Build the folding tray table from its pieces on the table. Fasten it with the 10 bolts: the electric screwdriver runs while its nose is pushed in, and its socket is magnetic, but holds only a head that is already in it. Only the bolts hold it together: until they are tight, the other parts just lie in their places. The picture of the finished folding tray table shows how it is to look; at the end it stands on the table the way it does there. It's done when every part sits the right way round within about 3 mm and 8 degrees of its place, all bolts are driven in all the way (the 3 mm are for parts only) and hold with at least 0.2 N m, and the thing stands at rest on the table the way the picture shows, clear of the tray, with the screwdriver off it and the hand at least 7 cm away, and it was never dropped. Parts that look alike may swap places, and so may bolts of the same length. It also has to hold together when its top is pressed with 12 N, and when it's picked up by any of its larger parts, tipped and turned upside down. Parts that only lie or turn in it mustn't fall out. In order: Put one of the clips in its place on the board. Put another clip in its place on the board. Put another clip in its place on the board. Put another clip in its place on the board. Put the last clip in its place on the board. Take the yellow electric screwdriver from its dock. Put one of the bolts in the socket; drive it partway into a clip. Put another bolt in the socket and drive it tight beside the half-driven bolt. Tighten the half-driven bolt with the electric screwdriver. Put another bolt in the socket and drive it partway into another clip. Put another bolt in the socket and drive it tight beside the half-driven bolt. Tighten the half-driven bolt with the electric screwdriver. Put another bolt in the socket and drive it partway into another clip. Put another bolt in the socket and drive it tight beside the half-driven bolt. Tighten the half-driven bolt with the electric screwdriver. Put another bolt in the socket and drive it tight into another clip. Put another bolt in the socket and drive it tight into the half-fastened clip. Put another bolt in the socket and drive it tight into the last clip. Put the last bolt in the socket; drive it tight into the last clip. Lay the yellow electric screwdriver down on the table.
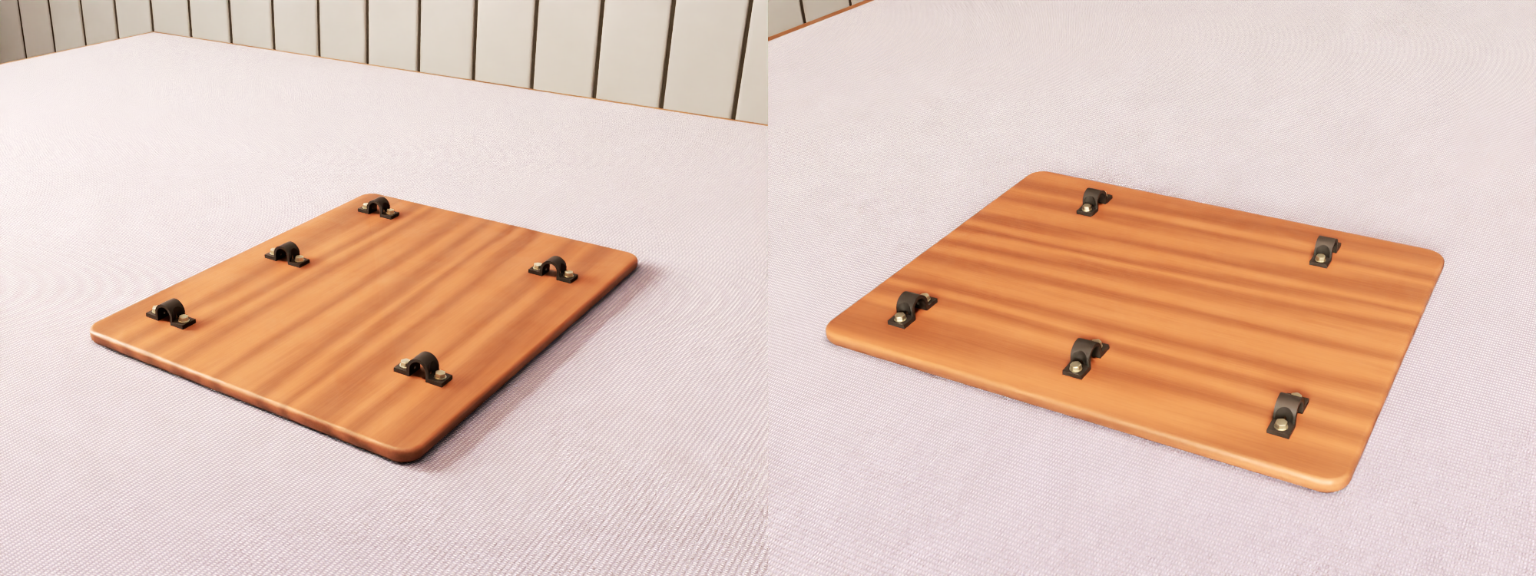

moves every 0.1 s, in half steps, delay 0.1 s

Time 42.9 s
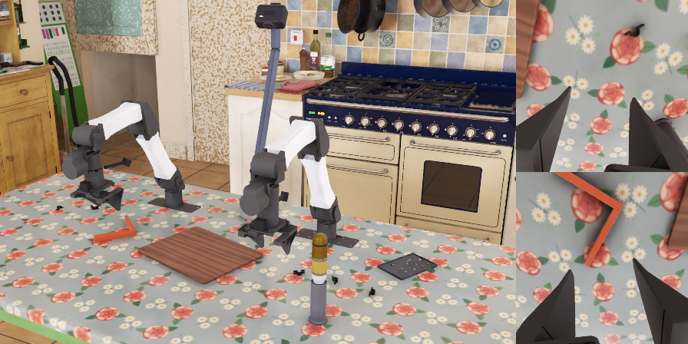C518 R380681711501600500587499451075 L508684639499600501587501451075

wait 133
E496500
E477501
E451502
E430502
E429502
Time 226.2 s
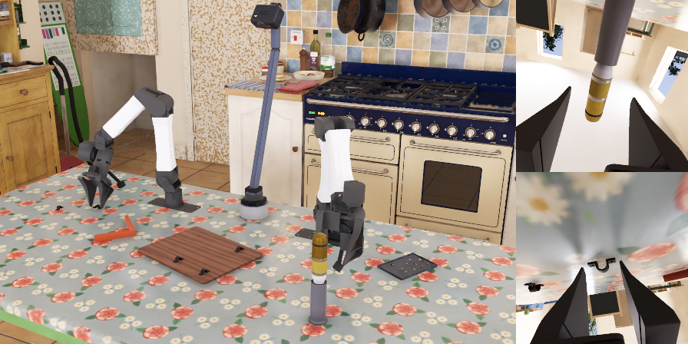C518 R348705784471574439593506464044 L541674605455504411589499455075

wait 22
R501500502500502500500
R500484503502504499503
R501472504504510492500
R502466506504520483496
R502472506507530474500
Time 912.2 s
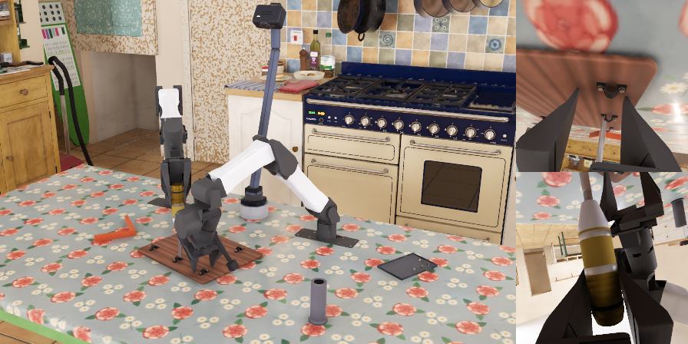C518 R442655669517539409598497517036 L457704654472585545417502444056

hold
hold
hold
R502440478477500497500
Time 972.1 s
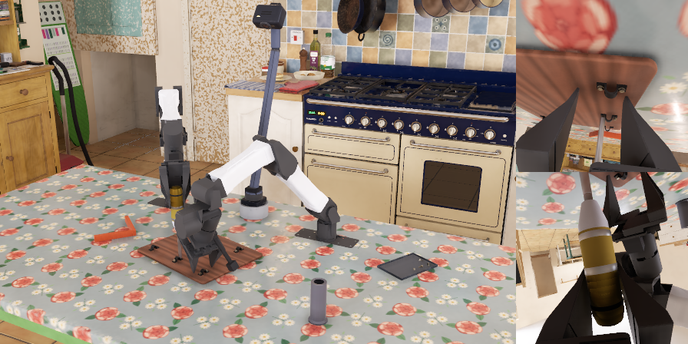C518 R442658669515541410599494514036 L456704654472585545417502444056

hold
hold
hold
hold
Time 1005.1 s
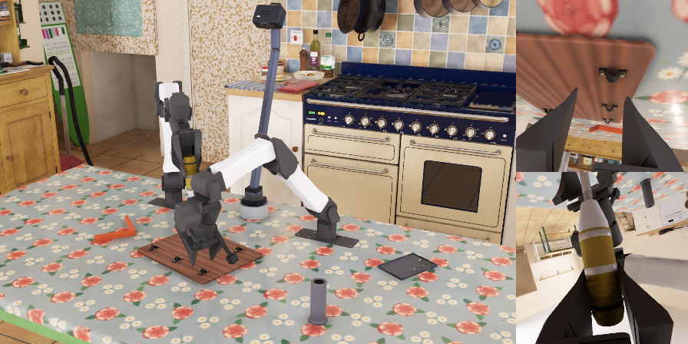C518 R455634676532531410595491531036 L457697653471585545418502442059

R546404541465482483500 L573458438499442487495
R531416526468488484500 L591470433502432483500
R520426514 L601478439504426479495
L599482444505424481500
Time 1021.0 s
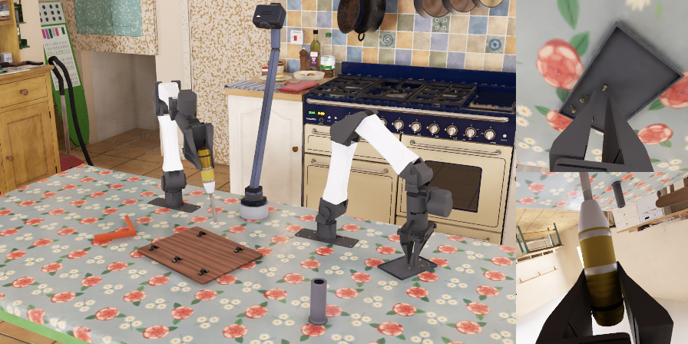C518 R464632685543526414590489542036 L607703657512599507418506557015

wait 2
L503496498498502497500
L505496497499506494500
L507496496499512494500
L510498497499514494500
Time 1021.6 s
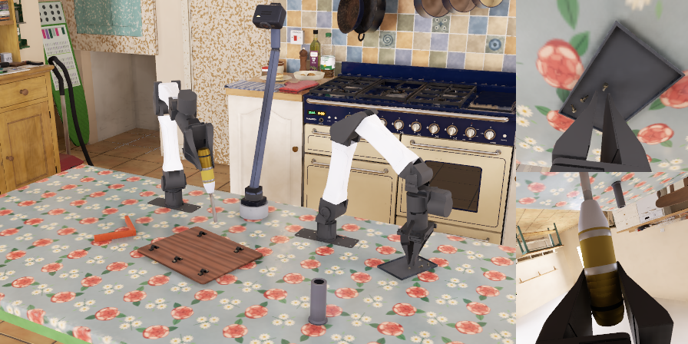C518 R464632685543526414590489542036 L607703657513599507419507558012

L504506500502510499500
L498516501504506503500
L495520503506502506503
L498518505
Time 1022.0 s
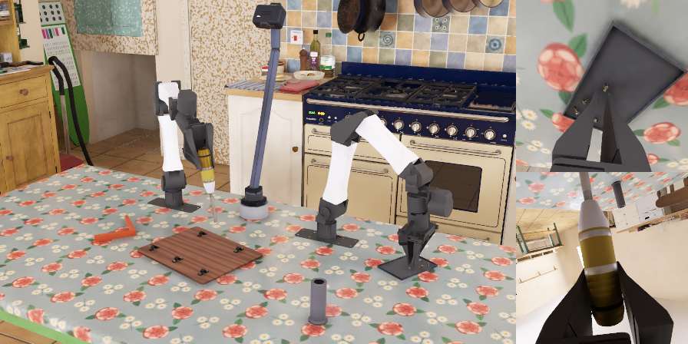C518 R464632685543526414590489542036 L607703657513599506423506563012

L497516504505502504497
L497514502
L499512503504500503497
hold
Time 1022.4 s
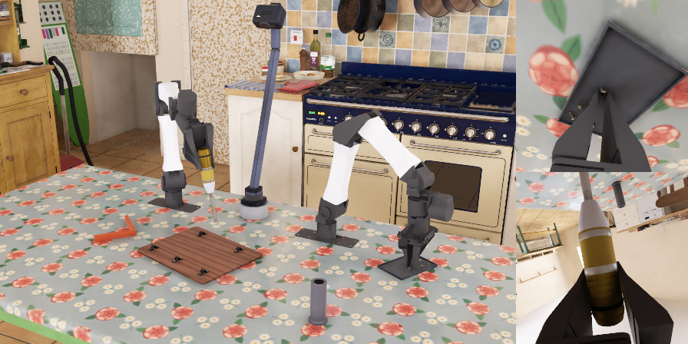C518 R464632685543526414590489542036 L607706658511599508422503563010

hold
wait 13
L499510503503500501490
hold
L501510502
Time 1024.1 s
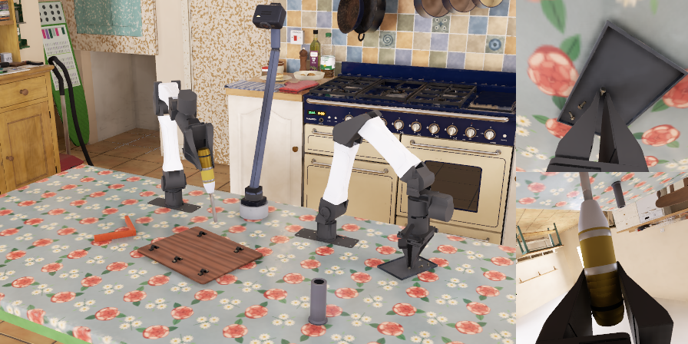C518 R464632685543526414590489542036 L607706658511599508422503563002

hold
hold
hold
hold
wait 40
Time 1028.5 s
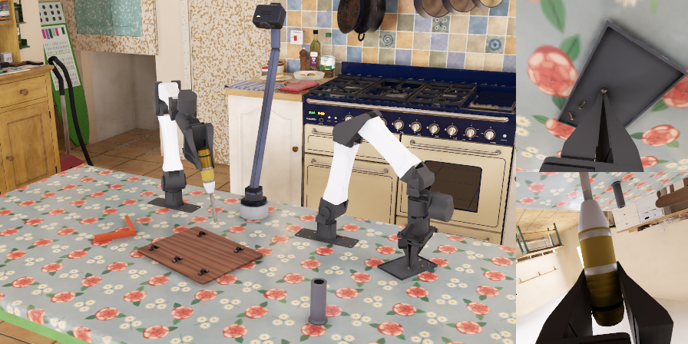C518 R464632685543526414590489542036 L607706658511599508422503563001

L501504502
L503484498500500500500
R508412498 L504460495498502497500
R508410498 L498440488496504497500
R507408496468500488500 L486430480493508499500
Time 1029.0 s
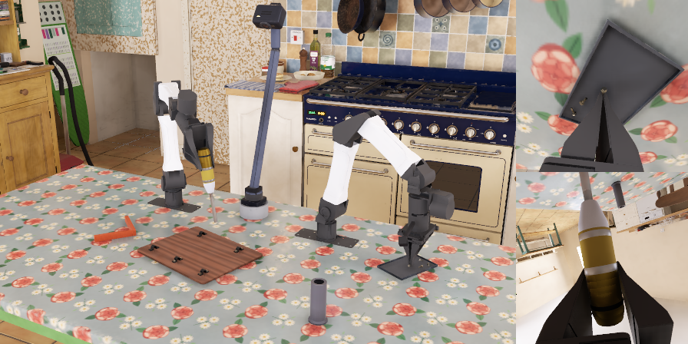C518 R464632685543526414590489542036 L606702657510599509423503563001

R506406494 L463438463489516504500
R508404493 L437454446487526510500
R508404493 L414478434489532518500
R507402492469500490500 L400492428489536522500
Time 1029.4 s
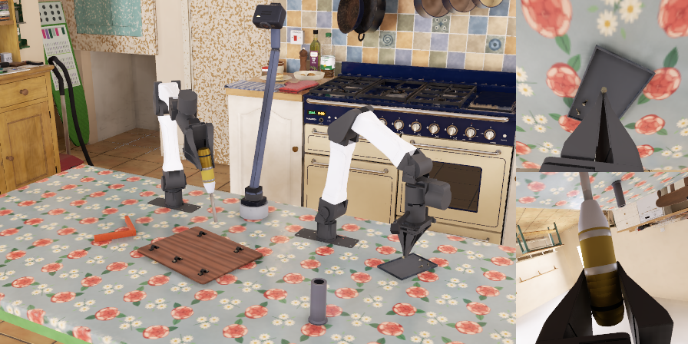C518 R464632685543525413590489542036 L598694650506600502430503571001

R506400490 L393500429488538523500
R507404487469500490500 L391504437488538523500
L387504451490538524500
R507418487 L379506460491538526500
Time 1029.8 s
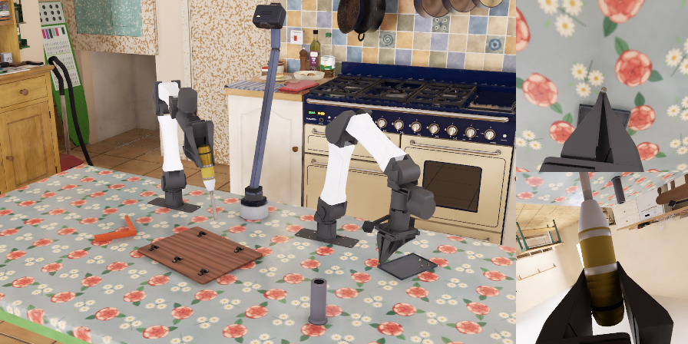C518 R464630685543524413590490541036 L578694638492600495449500586001

L375506470493536525500
R508418489 L372506476493536525500
L371508488496538525500
R507418487 L373510498499536526500
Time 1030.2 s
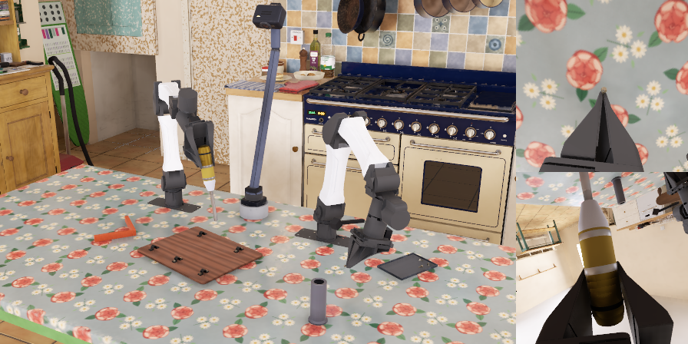C518 R464630685543524413590490541036 L554693631475596493471499596001

L373510507499536526500
L376508512499536526500
L378506520499536526500
L379506529500536525500
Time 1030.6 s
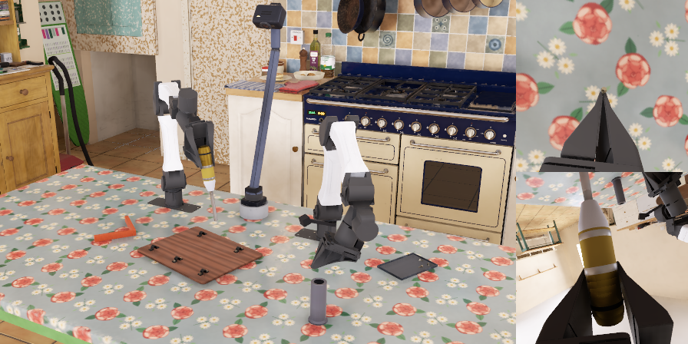C518 R464631684543524413590490541036 L530694632458591500495498600001

L383506541503536526500
L387506548505536525500
L394502556505536525500
L396498563506536527500
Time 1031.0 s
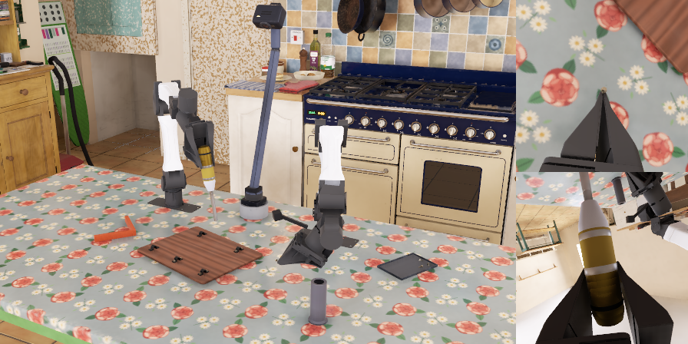C518 R464631684543524413590490541036 L508693640445583512519498598001

L404496570508534526500
L407496575509534525500
L411494582510534522500
L415492585510534522500
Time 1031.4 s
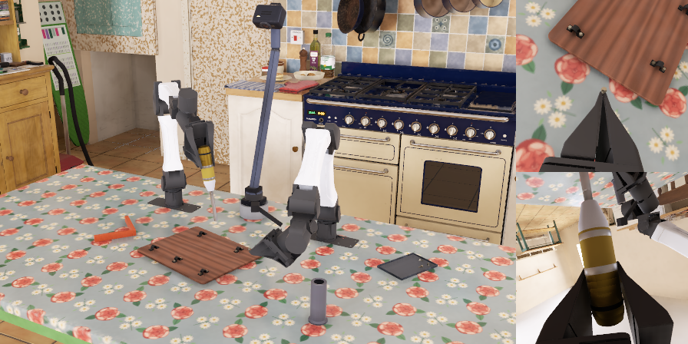C518 R464631684543524413590490541036 L489691653437572529541499591001

L422490590513534523500
L432490591515532522500
L442492588513528518500
L451490576511524515500
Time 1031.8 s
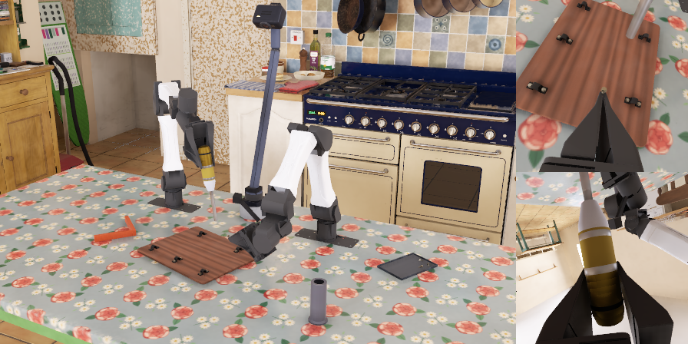C518 R464631684543524413590490541036 L474688670436560548560499580001

L467484551506514510500
L477480529504506507500
L484482516
L488484511
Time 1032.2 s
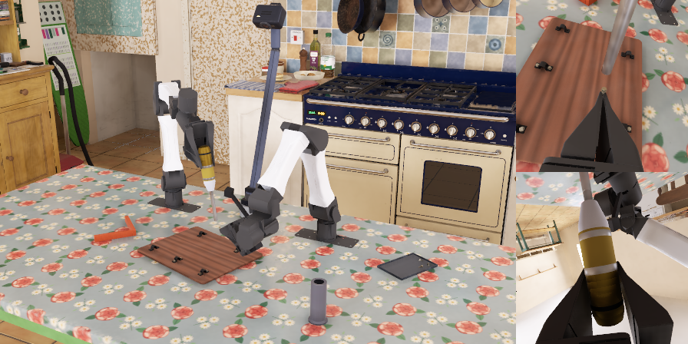C518 R464630684543524413590490541036 L468686679438555556566499575001

L490484510
L493484508
hold
hold
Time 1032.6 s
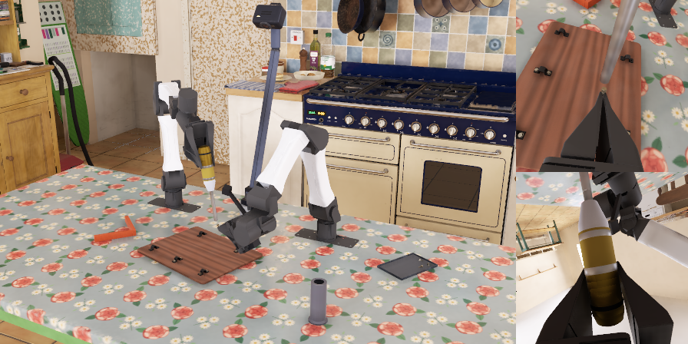C518 R464630684543524413590490541036 L467685680438555556566500575001

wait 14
L497492502499498503500
L496494500503498501500
L497496499503498498500
L497496499503496498500
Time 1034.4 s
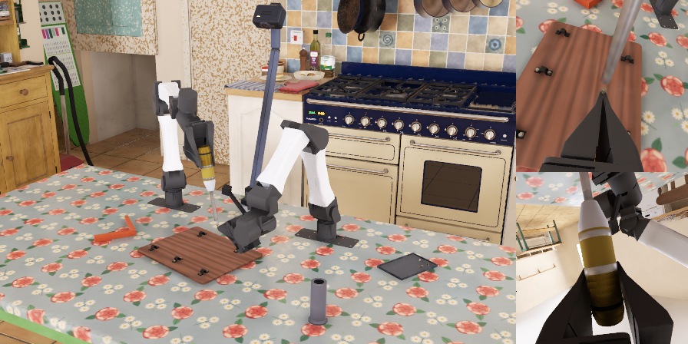C518 R464630684543524413590490541036 L467685679438555555566499575001

L494490501506498503500
L493482504508498507500
L493480504508500509500
L495484503507500508500
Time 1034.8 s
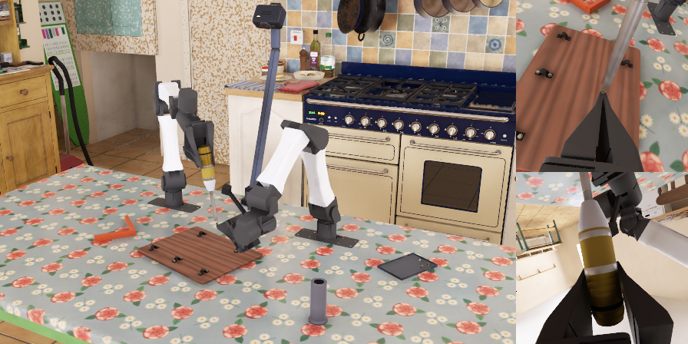C518 R464630684543524413590490541036 L466683679436552556565497576001

L497486502506500506500
L497488502
L495490503503500505500
hold
L498492501
